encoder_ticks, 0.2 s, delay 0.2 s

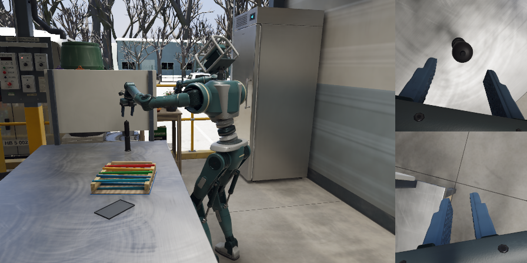R joints 109 33 -117 73 -88 66 53, 638 -247 1042, 36 -10 -93, -22 -97 1, 24. L joints 80 22 -55 51 -121 94 11, 665 229 1035, 23 -4 -97, -17 -99 0, 62. Torso joints 424. Base. Camera -985 1532 1387, 60 -77 -22, -79 -61 1
3292,2419,718,2881,1050,2803,2653,24,2957,2293,1424,2623,672,3115,2177,62,424,0,0,2048

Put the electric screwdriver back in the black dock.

done
